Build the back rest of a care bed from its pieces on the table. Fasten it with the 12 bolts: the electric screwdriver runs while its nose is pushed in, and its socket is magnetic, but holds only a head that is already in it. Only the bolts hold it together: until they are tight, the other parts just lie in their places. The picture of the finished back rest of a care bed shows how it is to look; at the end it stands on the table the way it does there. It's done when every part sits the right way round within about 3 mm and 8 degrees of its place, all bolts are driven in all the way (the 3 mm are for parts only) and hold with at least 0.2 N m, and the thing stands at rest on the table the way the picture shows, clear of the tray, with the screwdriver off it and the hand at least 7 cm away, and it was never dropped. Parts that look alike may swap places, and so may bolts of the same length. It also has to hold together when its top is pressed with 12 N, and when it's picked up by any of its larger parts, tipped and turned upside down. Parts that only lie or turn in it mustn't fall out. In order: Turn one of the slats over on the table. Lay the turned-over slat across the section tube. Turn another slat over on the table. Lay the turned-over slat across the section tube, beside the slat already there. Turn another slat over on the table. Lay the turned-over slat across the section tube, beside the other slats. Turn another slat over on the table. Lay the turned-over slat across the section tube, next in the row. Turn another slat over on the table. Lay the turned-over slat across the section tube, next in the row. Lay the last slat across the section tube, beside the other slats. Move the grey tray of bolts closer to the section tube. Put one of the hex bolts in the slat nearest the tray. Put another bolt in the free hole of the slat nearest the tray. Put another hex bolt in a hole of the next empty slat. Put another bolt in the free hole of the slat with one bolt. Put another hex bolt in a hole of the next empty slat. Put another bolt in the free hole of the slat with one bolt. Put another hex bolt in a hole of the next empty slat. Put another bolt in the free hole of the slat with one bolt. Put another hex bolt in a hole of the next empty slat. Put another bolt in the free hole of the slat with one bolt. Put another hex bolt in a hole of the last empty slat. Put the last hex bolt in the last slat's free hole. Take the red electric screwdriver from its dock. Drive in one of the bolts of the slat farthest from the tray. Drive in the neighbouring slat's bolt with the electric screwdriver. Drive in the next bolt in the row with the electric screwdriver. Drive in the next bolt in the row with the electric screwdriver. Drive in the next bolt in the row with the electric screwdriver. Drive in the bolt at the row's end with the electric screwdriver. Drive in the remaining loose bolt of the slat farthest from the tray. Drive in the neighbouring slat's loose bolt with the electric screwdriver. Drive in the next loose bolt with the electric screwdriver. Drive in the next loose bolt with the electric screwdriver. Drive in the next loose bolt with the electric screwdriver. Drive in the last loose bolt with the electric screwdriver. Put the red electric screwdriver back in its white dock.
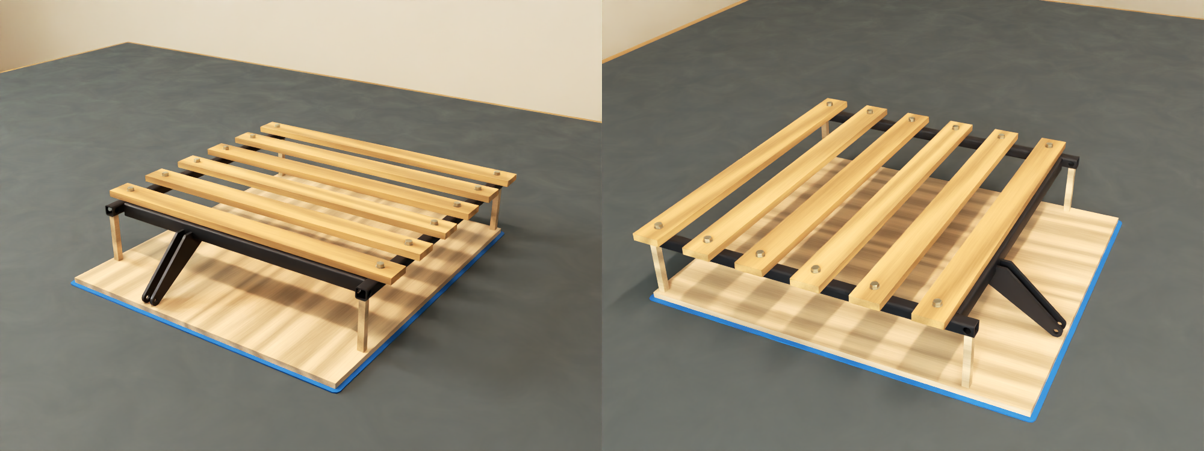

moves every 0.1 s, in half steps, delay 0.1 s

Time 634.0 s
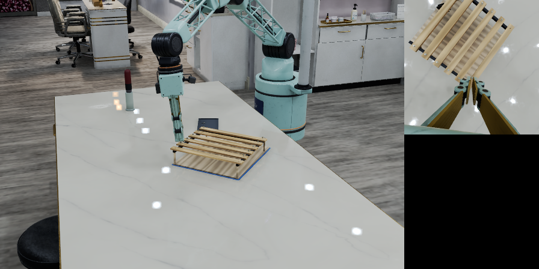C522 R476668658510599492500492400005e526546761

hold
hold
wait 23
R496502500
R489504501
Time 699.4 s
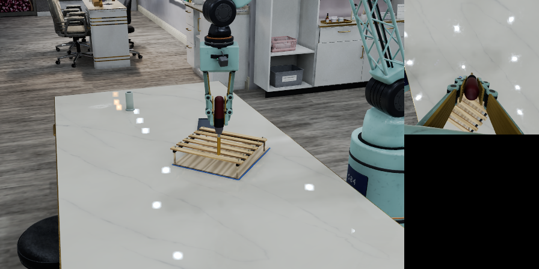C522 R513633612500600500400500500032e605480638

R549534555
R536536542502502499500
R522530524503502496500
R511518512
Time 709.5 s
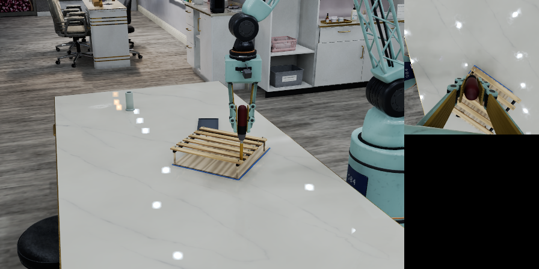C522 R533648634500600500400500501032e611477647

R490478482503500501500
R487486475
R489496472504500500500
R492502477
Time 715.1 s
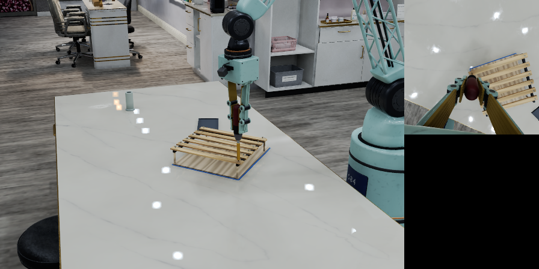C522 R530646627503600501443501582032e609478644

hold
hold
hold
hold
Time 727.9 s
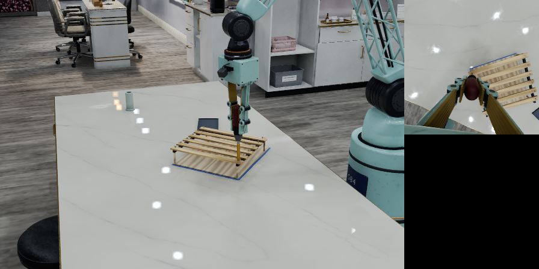C522 R530646628503600501443501582032e609478644

R516484530
R523492542
R522500540
R516502530
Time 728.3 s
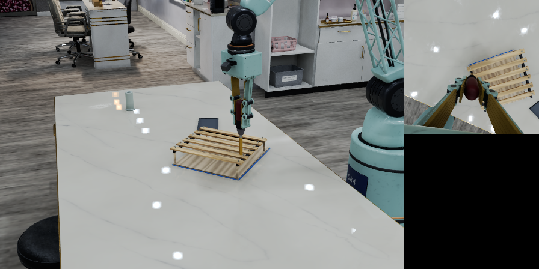C522 R533643634503600501443501582032e614476647

R508504514
hold
R497500499
hold
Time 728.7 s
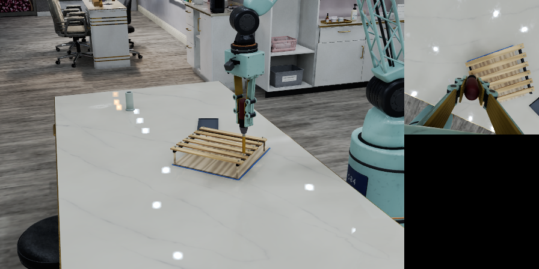C522 R535644638503600501443501582032e615475649

hold
hold
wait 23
R502502499
R501504497
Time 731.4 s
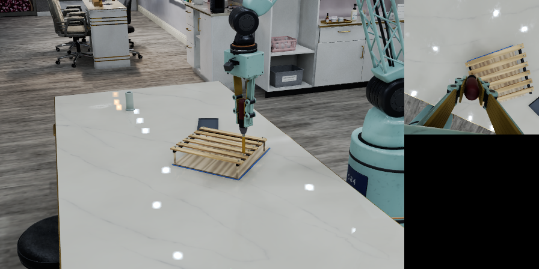C522 R535644638503600501443501582032e614475648

R499504498
R500502500
R500502500
R500504500
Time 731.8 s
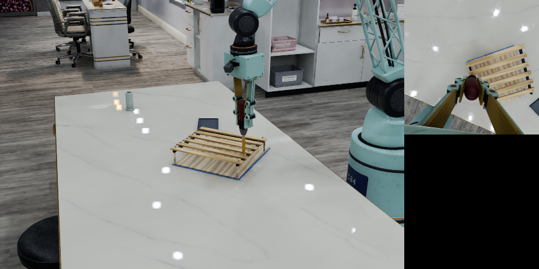C522 R535645638503600501443501582032e614476648

R501504502
R504504503500498500500
R503504501500472500500
R502504499500438500500
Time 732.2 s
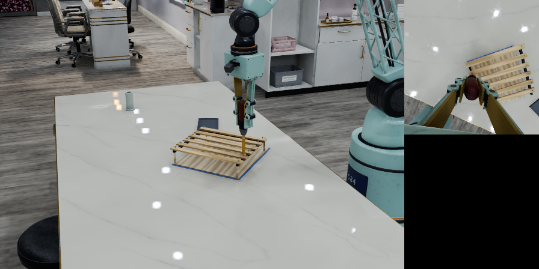C522 R535645638503600501442501582032e614475648

R502504499502422499500
R502502499502420499500
R502502499500418500500
R502500499499420498500
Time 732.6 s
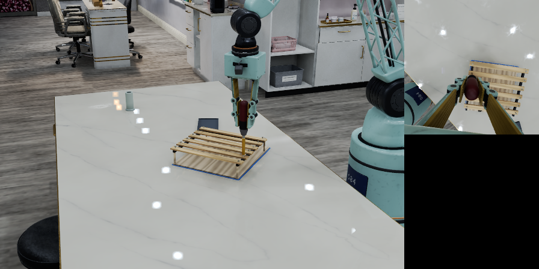C522 R535646638501600503408500540032e614475648

R500498500499448498500
R498500501500482500500
hold
hold
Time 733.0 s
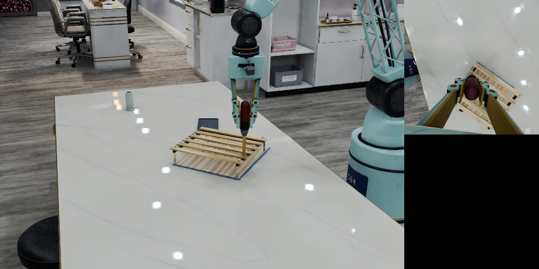C522 R535646638501600503400501501032e615475648

hold
hold
hold
hold
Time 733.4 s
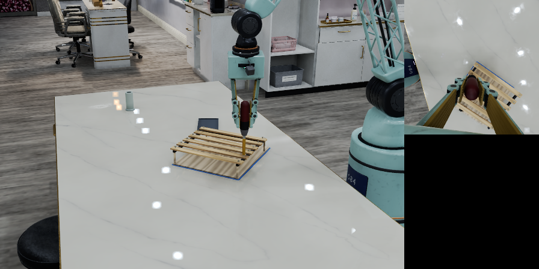C522 R535646638501600503400501502032e615475648

hold
hold
hold
hold
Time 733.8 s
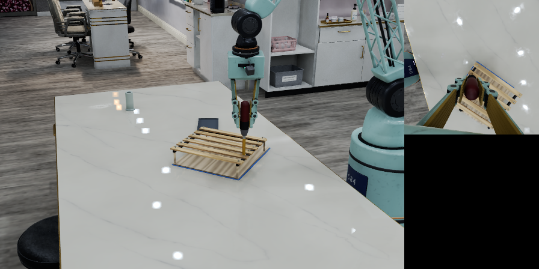C522 R535646638501600503400501502032e615475648

hold
hold
hold
hold
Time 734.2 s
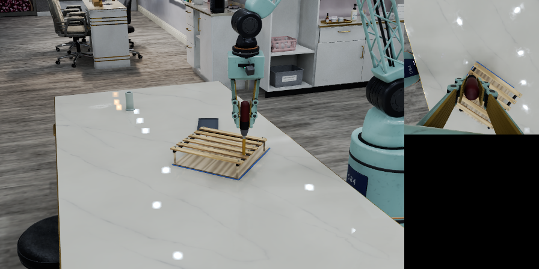C522 R535646638501600503400501502032e615475648

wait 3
R500500500
R502502499
R502506499
R502508499
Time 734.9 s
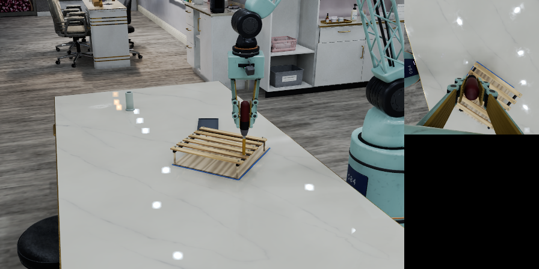C522 R535646638501600503400500502032e615475648

R499510498
R499510498
R500510500
hold
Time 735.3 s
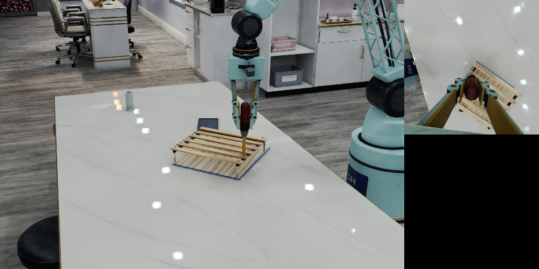C522 R535647637501600504400501502032e614476647

R499508503
hold
hold
hold
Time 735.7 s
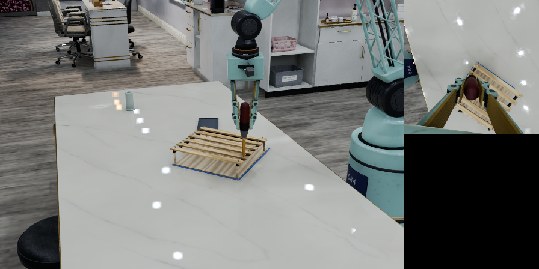C522 R535647637501600503400501502032e613476648

R502508499
hold
hold
hold
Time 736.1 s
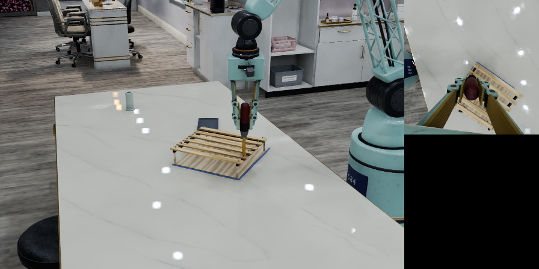C522 R535647637501600503400500502032e613476647

hold
hold
hold
hold
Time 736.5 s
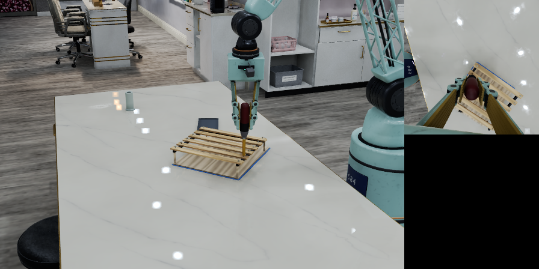C522 R535647637501600503400501502032e613476647

hold
hold
hold
hold
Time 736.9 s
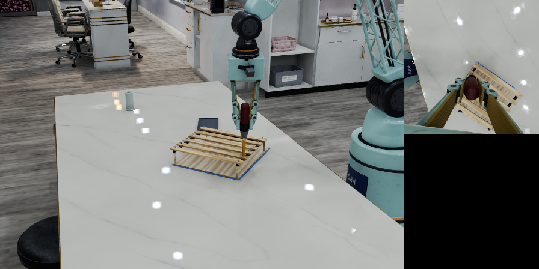C522 R535647637501600503400501502032e613476647

hold
R500506500
hold
hold
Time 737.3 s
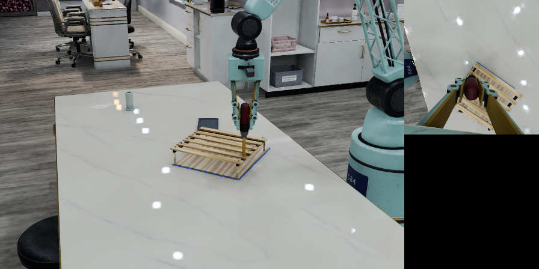C522 R535648637501600503400501502032e613476647

R500506500
hold
hold
R500506500
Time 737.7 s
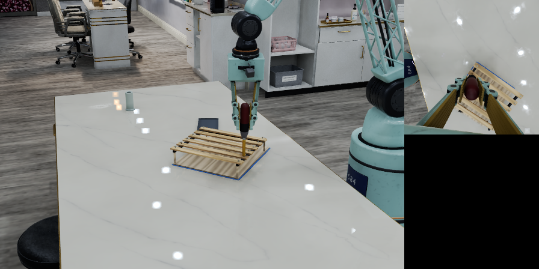C522 R535648637501600503400501502032e613476647

hold
hold
hold
hold
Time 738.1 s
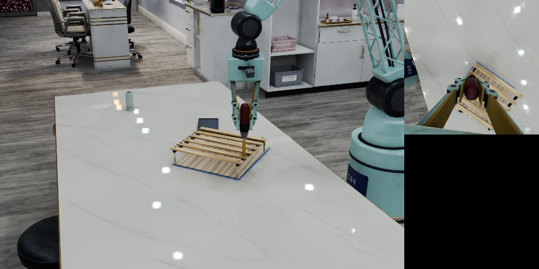C522 R535648637501600504400501502032e613476647

R499506503
hold
R498506501
R499506498
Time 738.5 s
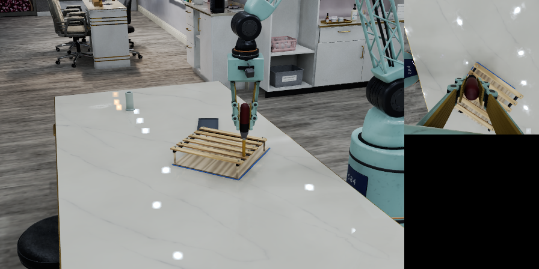C522 R535648638501600503400501502032e613476648

R499508498
R502508499
hold
hold
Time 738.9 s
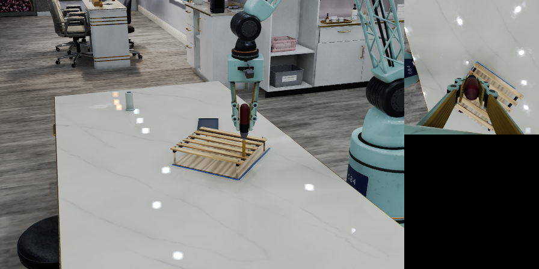C522 R535648637501600504400501501032e612476647

hold
hold
R500504500
R501500502
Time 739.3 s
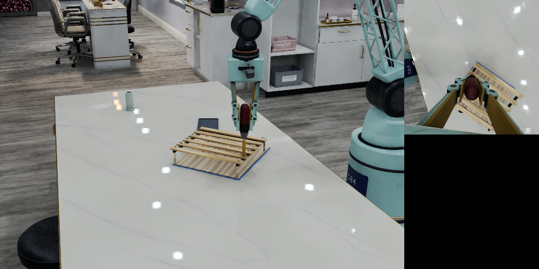C522 R535648637501600503400501502032e613476647

R500496500
R500496500
hold
hold
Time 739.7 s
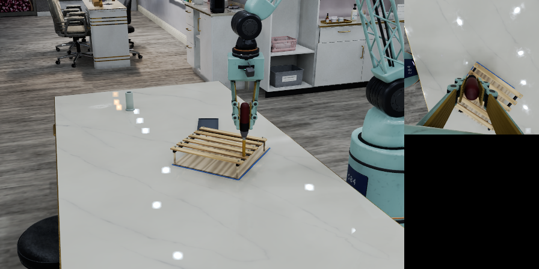C522 R535647637501600503400501502032e613476647

hold
hold
hold
hold
hold
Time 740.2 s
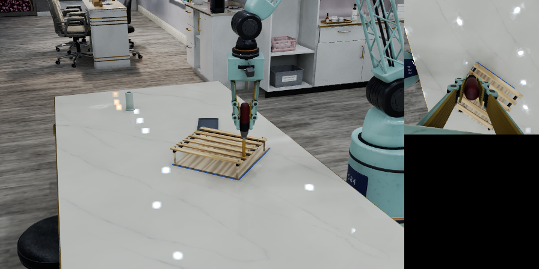C522 R535647637501600503400501502032e614476647

hold
hold
hold
hold
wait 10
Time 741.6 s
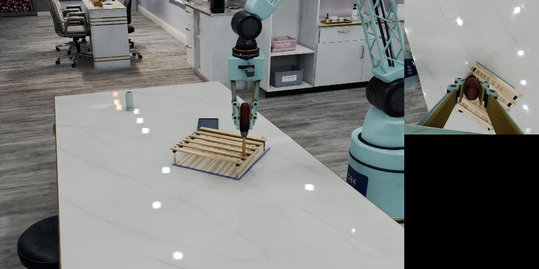C522 R535647637501600503400501502032e614476647

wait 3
R500498500
R500494500
R502486504
R505478509
R508478519
R516488533
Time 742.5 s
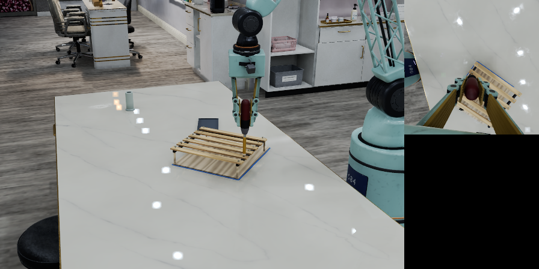C522 R536644639500600503400500502032e616475648

R520496541
R517500536
R513504525
R508504514
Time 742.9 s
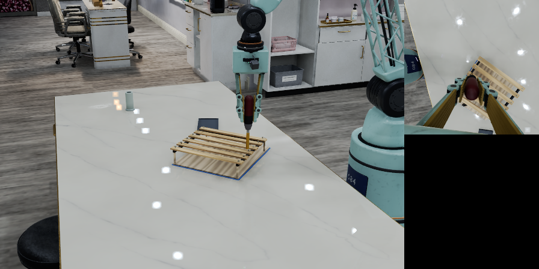C522 R540644647500600502400500502032e620473652

R503502505
R500500500
hold
hold
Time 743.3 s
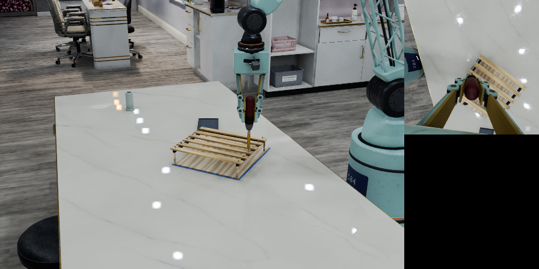C522 R540645648501600503400501502032e620473652

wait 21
R500500500
hold
R500502500
R501504502
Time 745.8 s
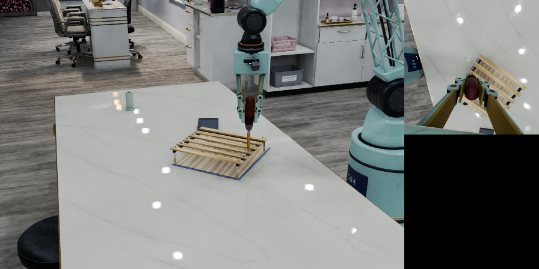C522 R540645648501600503400501502032e620473652

R500504500
R500502500
hold
R502502499500504500500
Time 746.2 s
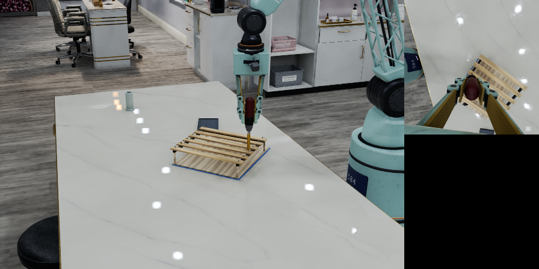C522 R540646648501600503400501502032e619474652

R501504497500530500500
R501504497500562500500
R500502500500578500500
R500502500500582500500
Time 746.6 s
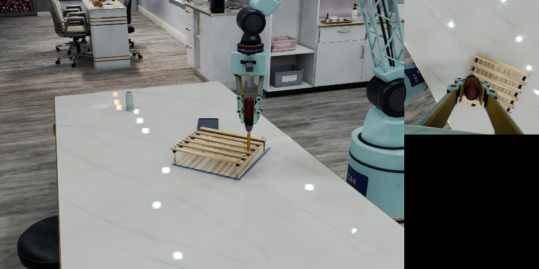C522 R540646647502600503406500533032e618474652

R498502501500582500500
R500502500498578501500
R500502500498550501500
hold
